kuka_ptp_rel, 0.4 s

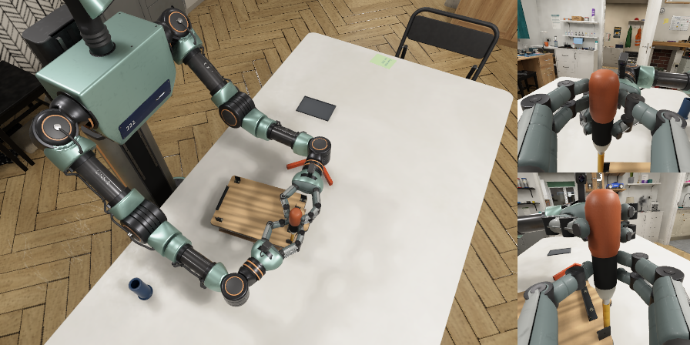R joints 42 6 47 93 -83 -1, 666 -66 202, 18 98 -3, 98 -18 0, 22, tips 0 -19 144, 12 21 147, -12 21 147. L joints 44 -7 51 85 -77 5, 668 -56 250, 16 -99 2, -99 -16 1, 27, tips 0 22 145, 12 -22 146, -12 -22 146. Torso joints 671. Base. Camera 831 -444 1088, -32 46 -83, 86 51 -5

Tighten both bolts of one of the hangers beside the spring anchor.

R: PTP_REL {A1 -0.10, A2 0.01, A3 0.67, A4 -0.05, A5 0.03, A6 0.54}
R: GRIP(7.7)
L: PTP_REL {A1 -0.29, A2 -0.11, A3 0.97, A4 -0.26, A5 -0.02, A6 0.67}
L: GRIP(12.7)
